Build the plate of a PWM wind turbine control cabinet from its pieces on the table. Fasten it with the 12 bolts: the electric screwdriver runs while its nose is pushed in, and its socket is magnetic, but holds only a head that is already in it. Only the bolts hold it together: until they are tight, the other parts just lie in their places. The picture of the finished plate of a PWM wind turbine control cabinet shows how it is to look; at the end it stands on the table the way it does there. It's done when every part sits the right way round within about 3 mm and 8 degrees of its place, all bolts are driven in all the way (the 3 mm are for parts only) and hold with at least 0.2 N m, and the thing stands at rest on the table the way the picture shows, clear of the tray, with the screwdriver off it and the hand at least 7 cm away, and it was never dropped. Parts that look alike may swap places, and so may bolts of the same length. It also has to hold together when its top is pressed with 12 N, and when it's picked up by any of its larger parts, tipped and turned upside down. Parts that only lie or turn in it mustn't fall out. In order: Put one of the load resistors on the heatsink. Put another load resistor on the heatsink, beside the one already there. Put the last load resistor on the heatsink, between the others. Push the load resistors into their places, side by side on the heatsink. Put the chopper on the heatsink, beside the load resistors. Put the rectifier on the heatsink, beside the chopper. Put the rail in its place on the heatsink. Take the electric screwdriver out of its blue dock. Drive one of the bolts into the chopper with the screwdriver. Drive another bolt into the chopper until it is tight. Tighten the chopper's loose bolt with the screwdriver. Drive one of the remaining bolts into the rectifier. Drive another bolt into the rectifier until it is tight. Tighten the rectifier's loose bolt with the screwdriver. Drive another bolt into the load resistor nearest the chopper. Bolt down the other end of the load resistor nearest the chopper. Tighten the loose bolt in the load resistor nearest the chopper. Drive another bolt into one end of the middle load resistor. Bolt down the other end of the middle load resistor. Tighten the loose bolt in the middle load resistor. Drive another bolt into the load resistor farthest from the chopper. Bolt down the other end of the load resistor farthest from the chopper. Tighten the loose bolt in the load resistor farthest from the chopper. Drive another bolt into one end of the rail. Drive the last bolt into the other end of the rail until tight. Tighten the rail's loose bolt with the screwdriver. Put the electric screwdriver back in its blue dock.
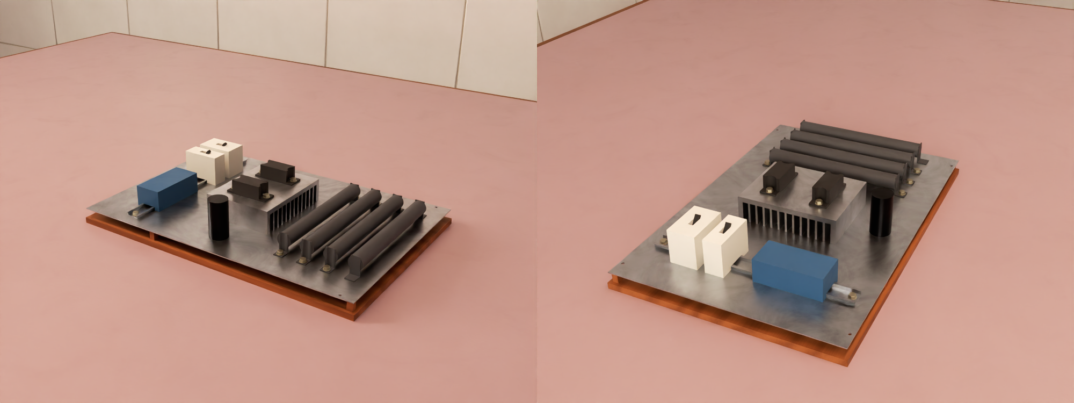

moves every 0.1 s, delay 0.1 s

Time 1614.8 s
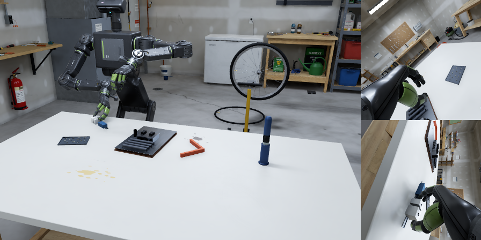C521 R370671703447571454565500424061t516509624i524584625m507585625r490541565l478540558e307632763 L411615660482594471548534581022t515472624i524435625m506435625r490460566l479461559e501573727

R500481502r500499501e498494493
R499482501
R499487500
hold
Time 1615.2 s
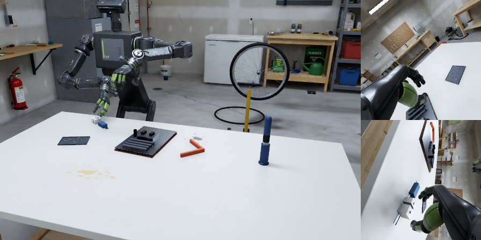C521 R370664703447571454565500424061t516509624i524584625m507585625r490540566l478539559e306630761 L411615660482594471548534581022t515472624i524435625m506435625r490460566l479461559e501573727

hold
hold
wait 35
R499498501 L498499502500501500500t500501500i500499500m500498500
R497489501500500499500 L496502505500504499500
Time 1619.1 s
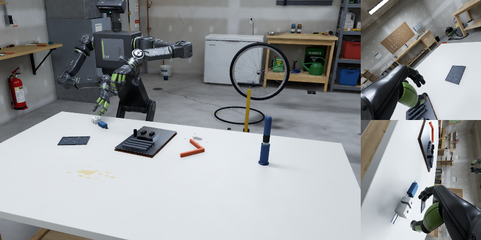C521 R370662703447571454565500424061t516509624i524584625m507585625r490540566l478539559e306630760 L411615660482594471548534581022t515472624i524435625m506435625r490460566l479461559e501573727

R494479501500501498500 L493505508500508498500t500502500i500497500m500497500
R484472499502504495500 L489508511500513497500i500498500
R473470497504508492500 L485510513501515497500t500503500i500497500m500497500
R464471497504510490500 L484511514500516497500
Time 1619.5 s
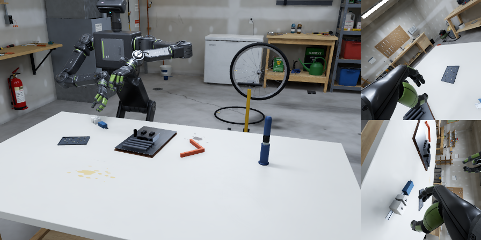C521 R367655702449574457563499423061t516509624i524584625m507585625r490540566l478539559e303628760 L409617663482594473558533575026t515474624i524433625m506432625r490460566l479461559e501573727

R459473497504511489500e472486507 L483512514500518496500t500503500i500497500m500498500
R457474496504511488500 L484513514501518496500
R457475495504511487500 L484512514501518496500t500503500i500497500m500497500
R457476496502511487500 L485513514500518496500
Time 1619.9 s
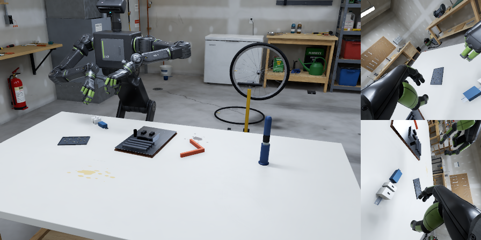C521 R350644701456584469550495414060t516509624i524584625m507585625r490540566l478539559e291622763 L401623669480596479577528557032t515477624i524430625m506430625r490460566l479461559e499573724

R457475496500511487500 L485513514500518496500t500503500i500497500m500497500e489495489
R458476497499511487500e474487521 L486512514500518496500
R458477497498511487500 L486511513500518496500t501503500i500498500m500498500e487498489
R458480499497510487500e476491525 L487513513500517496500
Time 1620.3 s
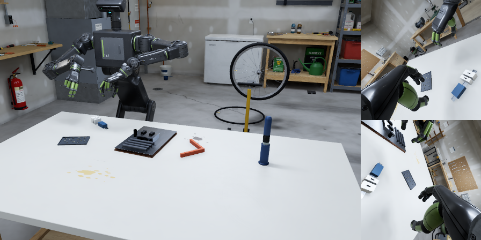C521 R332634699470592477533488407060t516509624i524584625m507585625r490540566l478539559e279616772 L395628675481597484591523535038t514480624i524426625m506427625r490460566l479461559e494572720

R456475497495509487500 L487508512500517497500t500503500i500498500m500497500e486500488
R455480499495509487500e479491529 L488513514501518496500i500498500
R454475497494509487500 L486508512500518496500t500502500i500497500m500497500e483504487
R459481498494508488500 L486513514500518496500
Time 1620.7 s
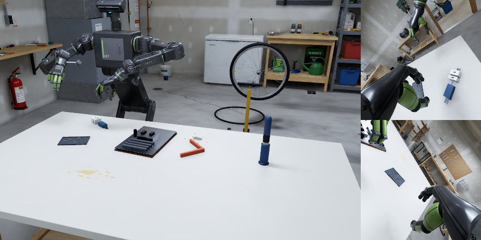C521 R314624697485596475516477404060t515509624i524584625m506585625r490540566l478539559e269610785 L389634680483598489598518510044t515483624i524424625m506424625r490460566l479461559e488573715

R463479497493507490500 L485509512500518497500t500503500i500497500m500498500
R471485499495506492500 L486512514500518496500
R479488499496504493500 L487511514500518496500t500503500i500497500m500497500
R489493500498502496500 L487511514500518496500
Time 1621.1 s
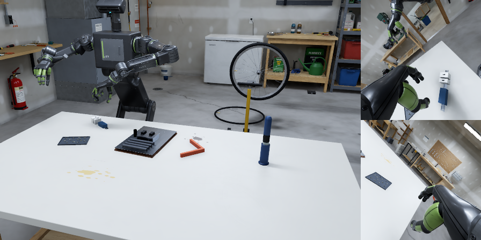C521 R299617695497595468501468405060t516509624i524584625m507585625r490540566l478539559e264606795 L383640686487599494598512483049t515485624i524421625m506421625r490460566l479461559e480577709

R497497501499501499500 L486513514501517496500t500503500i500497500m500497500
L485513514500517496500i500498500e473507489
L486513514500518496500t500503500i500497500m500497500
L486514514500518496500
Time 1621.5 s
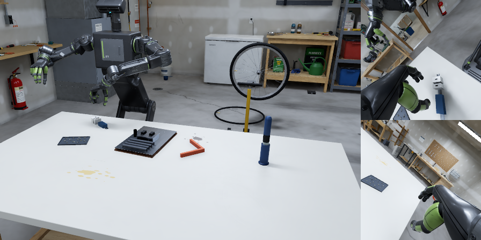C521 R296615695500594466498466406060t516509624i524584625m507585625r490540566l478539559e263605797 L377645692492600498590506458055t515488624i524418625m506418625r490460566l479461559e470581704

L485516515501517497500t500503500i500497500m500497500
L486518514500516497500e469509494
L488519512500515497500
L491519509500511497500
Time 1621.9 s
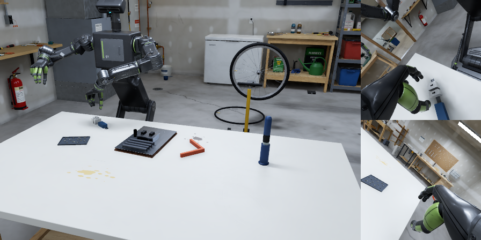C521 R296615695500594466498466406060t516509624i524584625m507585625r490540566l478539559e263605797 L370653698497600500576502435061t515491624i524415625m506415625r490460566l479461559e457585701

L494519506500507498500
L498512504
hold
hold
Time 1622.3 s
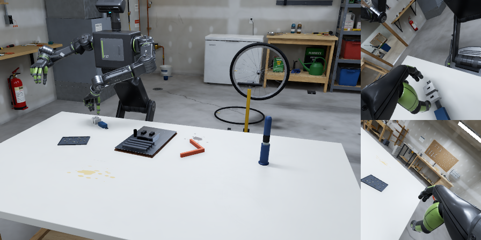C521 R296615695500594466498466406060t516509624i524584625m506585625r490540566l478539559e263604797 L367660700500600500568500427062t515491624i524415625m506415625r490460566l479461559e449590701

L501499500
hold
hold
hold
hold
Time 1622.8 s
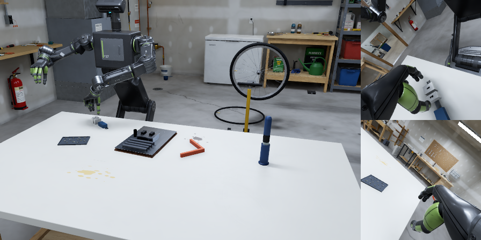C521 R296615695500594466498466406060t516509624i524584625m507585625r490540566l478539559e263604797 L367661700500600500568500427062t515491624i524415625m506415625r490460566l479461559e449590701

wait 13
L501506501500501500500
L502516500
L501521500500501500500
R501499500 L500520500e492510501
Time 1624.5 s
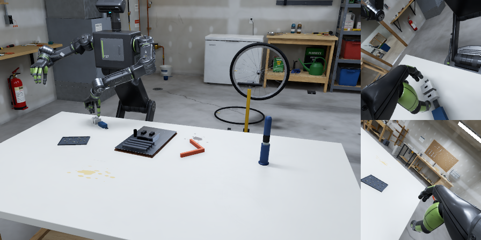C521 R296615695500594466498466406060t516509624i524584625m507585625r490540566l478539559e263604797 L368665700500600500568500426062t515491624i524415625m506415625r490460566l479461559e448592701

L500515501500501500500
L501510501
L501506501
L501506501
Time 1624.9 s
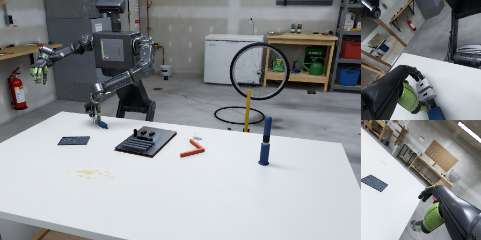C521 R296615695500594466498466406060t516509624i524584625m507585625r490540566l478539559e263605797 L367672700500600500567500425062t515491624i524415625m506415625r490460566l479461559e446595702

L501504501
hold
L501499500
Lt500493500i500505500m500505500
hold
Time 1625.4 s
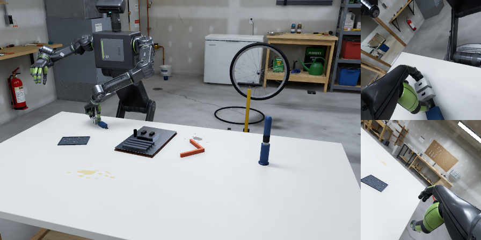C521 R296615695500594466498466406060t516509624i524584625m507585625r490540566l478539559e263605797 L367673700500600500567500426062t515491624i524415625m506415625r490460566l479461559e446597702

Li500505500m500505500
Lt500496500i500505500m500505500
Lt500501500i500505500m500505500
Li500505500m500504500
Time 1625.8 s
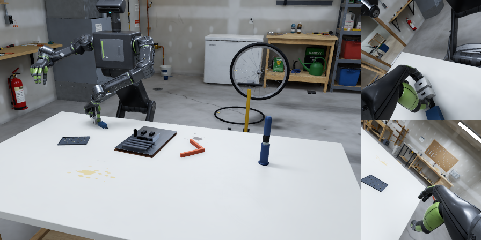C521 R296615695500594466498466406060t516509624i524584625m507585625r490540566l478539559e263605797 L367673700500600500567500426049t515486624i524422625m506422625r490460566l479461559e446597702

Lt501494500i500502500m500502500
Lt502481498i499506499m500506499r500500498l500500498
Lt502470494i499511498m499510497r500500497l501500497
Lt502471493i499513497m499512496r500500497
Lt502470493i499515497m499515496r500500497l501499497
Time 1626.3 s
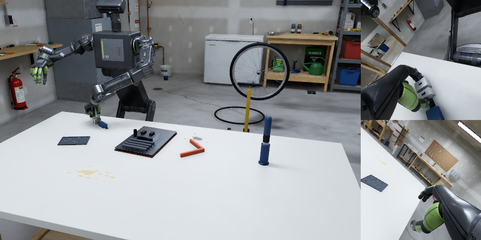C521 R296615695500594466498466406060t516509624i524584625m507585625r490540566l478539559e263605797 L367673700500600500567500425045t515483624i524423625m506423625r490460563l479461557e446597702

Lr500500497
Lr500500497l500500498
Lm500514496r500500497l500500498
Ll500500498
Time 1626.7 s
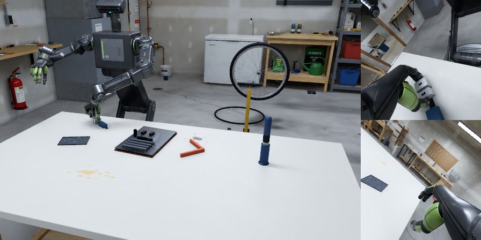C521 R296615695500594466498466406060t516509624i524584625m507585625r490540566l478539559e263605797 L367673700500600500567500426045t515484624i524424625m506424625r490460560l479460554e446597702

Lr500499497
Ll500499499
hold
Lr500499499l500499499
hold
Lr499499499l500499499
Lr499499499
hold
hold
Lr500499500
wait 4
L501498501
L501494501
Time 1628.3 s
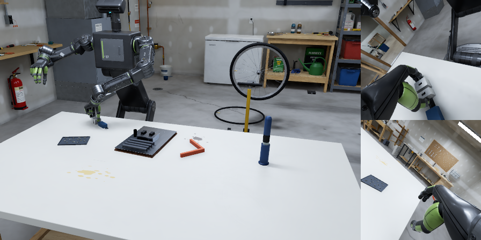C521 R296615695500594466498466406060t516509624i524584625m507585625r490540566l478539559e263605797 L367673700500600500567500426045t515484624i524424625m506424625r490457556l479458551e446597702

L501489501
L501484500t502470492
L501480500
L501476501
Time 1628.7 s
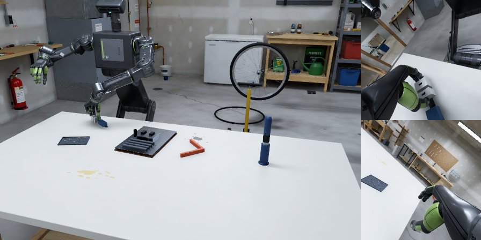C521 R296615695500594466498466406060t516509624i524584625m507585625r490540566l478539559e263605797 L367669700500600500567500426045t515484624i524424625m506424625r490457556l479458551e447595701

L502474500e504484497
L502475500
L501480501
L501489501
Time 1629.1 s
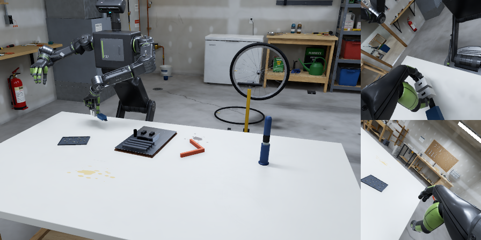C521 R296615695500594466498466406060t516509624i524584625m507585625r490540566l478539559e263605797 L367659700500600500567500426045t515483624i524424625m506423625r490457556l479458551e449589700

hold
hold
hold
hold
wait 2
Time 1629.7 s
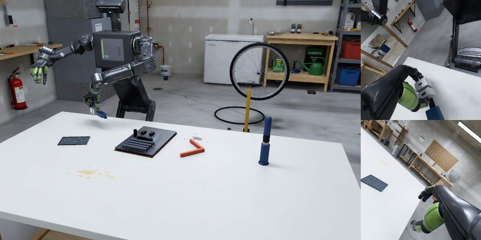C521 R296615695500594466498466406060t516509624i524584625m507585625r490540566l478539559e263605797 L367657700500600500567500425045t515483624i524424625m506423625r490457556l479458551e449588700

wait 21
L503498500500498499500
L506497498500494497500
L510496496500491495500
L512495495501488494500
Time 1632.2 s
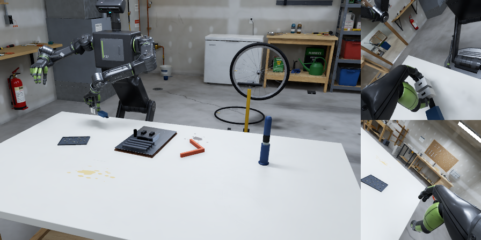C521 R296615695500594466498466406060t516509624i524584625m507585625r490540566l478539559e263605797 L369656699503600501571498430045t515483624i524424625m506423625r490457556l479458551e450587700

L514495494501486493500
L515495494501484491500e507486499
L514494494501484491500
L514494494501484491500
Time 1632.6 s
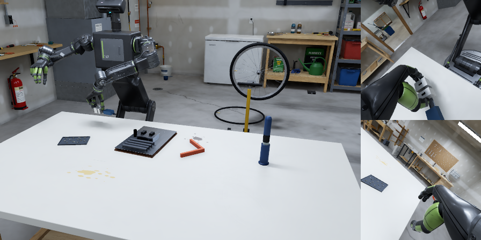C521 R296615695500594466498466406060t516509624i524584625m507585625r490540566l478539559e263605797 L375655697514599505584490447045t515483624i524424625m506423625r490457556l479458551e454583700

L514494494502484491500t503471492
L514494494502484491500
L514495493501484491500i498515497
L514495492501484492500e504487500
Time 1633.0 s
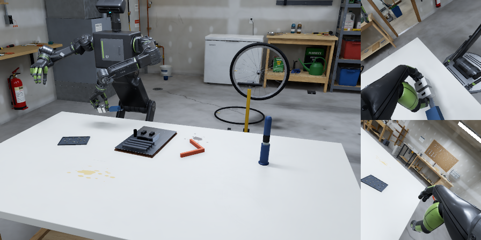C521 R296615695500594466498466406060t516509624i524584625m507585625r490540566l478539559e263605797 L381653694526596512592479468045t515483624i524424625m506423625r490457556l479458551e457578700

L515495493501484492500
L516495493501484492500
L517495492501484492500
L518496491500484492500
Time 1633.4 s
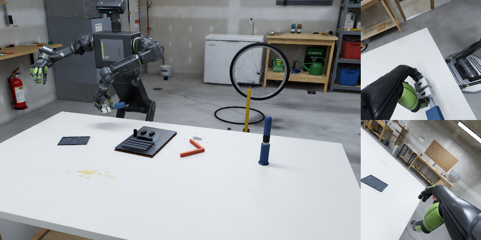C521 R296615695500594466498466406060t516509624i524584625m507585625r490540566l478539559e263605797 L388651691533592521594468490045t515483624i523423625m506423625r490457556l479458551e460573701

L519496490500484492500
L520497490500484492500
L521497489500483493500
L522498490499483493500e508491503
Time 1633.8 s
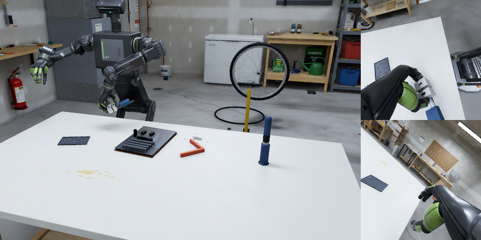C521 R296615695500594466498466406060t516509624i524584625m507585625r490540566l478539559e263605797 L396650686537588531589457513045t515483624i523423625m506423625r490457556l479458551e463569702

L523498490499483493500
L524498490498484494500
L527498489498483494500
L527498488498483495500e513492506
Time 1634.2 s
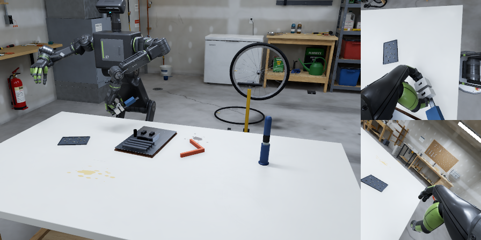C521 R296615695500594466498466406060t516509624i524584625m507585625r490540566l478539559e263605797 L406650682536585539579450536045t515483624i523423625m506423625r490457556l479458551e468566704

L527498488498483495500
L526497489497483494500
L526498490497483494500t502471493e514502506
L526498489497483495500
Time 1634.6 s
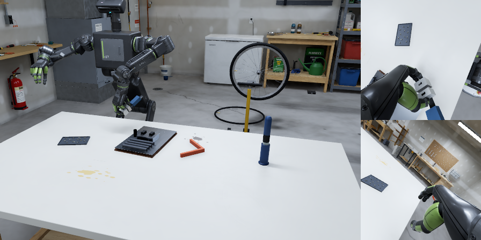C521 R296615695500594466498466406060t516509624i524584625m507585625r490540566l478539559e263605797 L418649677532583545562445556045t515483624i523423625m506423625r490457556l479458551e474563707

L526499489498483495500
L526499489498483494500
L525498489497483494500e510505505
L525498489497483494500
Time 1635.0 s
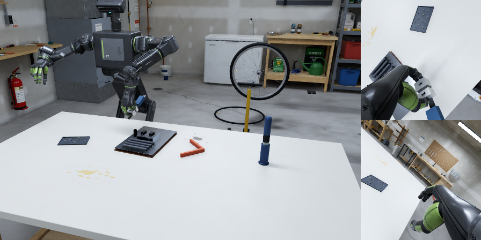C521 R296615695500594466498466406060t516509624i524584625m507585625r490540566l478539559e263604797 L429649672526583550541444572045t515483624i523424625m506424625r490457556l479458551e480564710

L525499489497483495500
L524500490496483496500
L522500492496483496500
L521500493496483496500e508506505
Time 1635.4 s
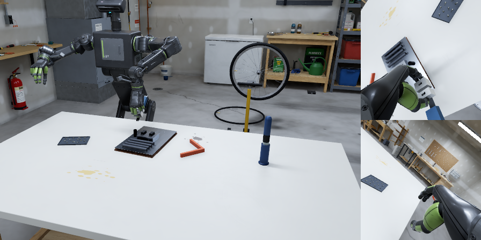C521 R296615695500594466498466406060t516509624i524584625m507585625r490540566l478539559e263604797 L439649667518584552516445582045t515483624i523424625m506424625r490457556l479458551e484565712

L520500492495483496500
L519501493494483496500
L518500493494483496500
L516500494494484496500
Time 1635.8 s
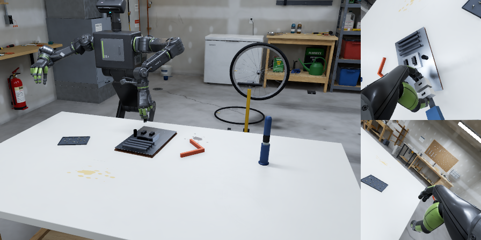C521 R296615695500594466498466406060t516509624i524584625m507585625r490540566l478539559e263605797 L448650663510587549491452587045t515483624i523424625m506424625r490457556l479458551e488566715

L515500494493484497500
L514501495493484497500
L513502496493484497500i499515498
L513502497492484497500e505507503
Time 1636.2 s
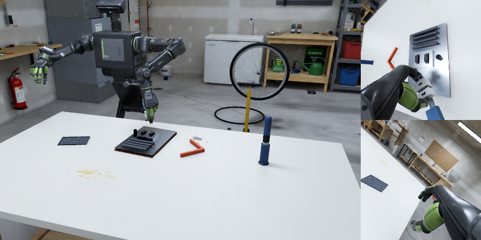C521 R296615695500594466498466406060t516509624i524584625m507585625r490540566l478539559e263605797 L454651660503591542467461586045t515483624i523424625m506424625r490457556l479458551e490567717

L513501497492484497500t501471492
L512501497492483497500
L511502497492484497500
L511501497492484497500
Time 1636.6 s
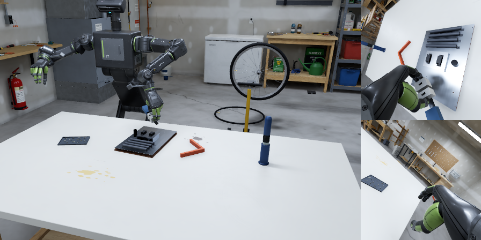C521 R296615695500594466498466406060t516509624i524584625m507585625r490540566l478539559e263604797 L459653658498595531445473579045t514483624i524424626m506423625r490457556l479458551e492569718

L512501498493484497500
L512501497493484497500
L512502497492484497500t503470493
L511502497492484497500
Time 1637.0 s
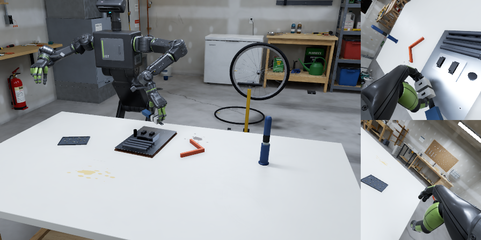C521 R296615695500594466498466406060t516509624i524584625m506585625r490540566l478539559e263604797 L465654656497598519426484566045t514483624i524424626m506423625r490457556l479458551e493570718

L511504497492484497500
L511506497492484497500
L511509497493485498500
L509511497494487498500t503470492
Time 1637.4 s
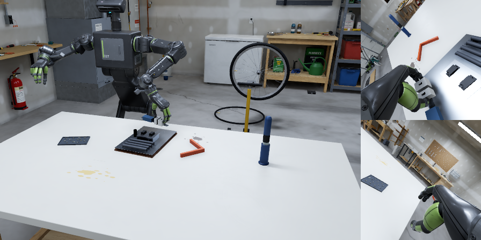C521 R296615695500594466498466406060t516509624i524584625m507585625r490540566l478539559e263604797 L470657654498600507412495547045t514483624i524424626m506424625r490457556l479458551e492572717

L506513499496491498500
L503513499497495499500
L501510500499497500500e493503495
Re500502498 L500504501500499500500
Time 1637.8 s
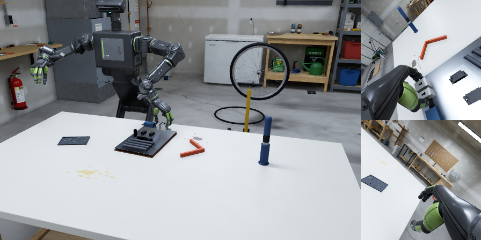C521 R296615695500594466498466406060t516509624i524584625m507585625r490540566l478539559e263604797 L472663653499600501407499536045t514483624i524424626m506424625r490457556l479458551e489576715

Le498499498
hold
hold
hold
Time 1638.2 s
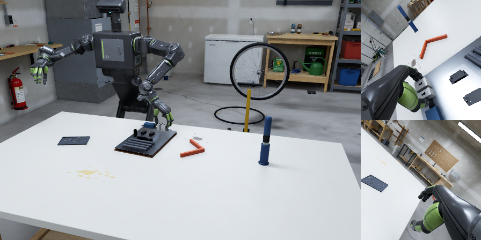C521 R296615695500594466498466406060t516509624i524584625m507585625r490540566l478539559e263605797 L472664653499600501407499536045t514483624i524424626m506423625r490457556l479458551e488575714

hold
hold
Lt504470492
hold
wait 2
